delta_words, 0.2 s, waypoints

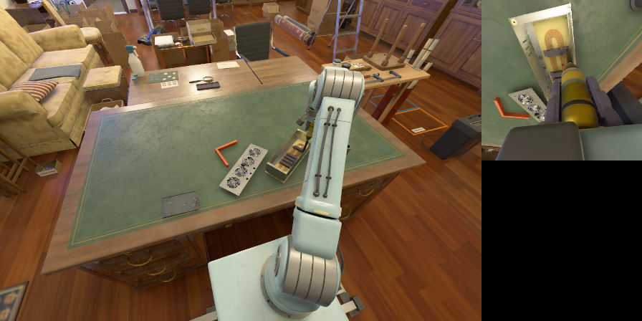R 315 597 702, 0 100 -1, 80 0 -59, 33. Base. Camera 1524, 0 76 65, 100 0 0

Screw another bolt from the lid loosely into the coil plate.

R up 1 tipaway 0 close 33 B500500500
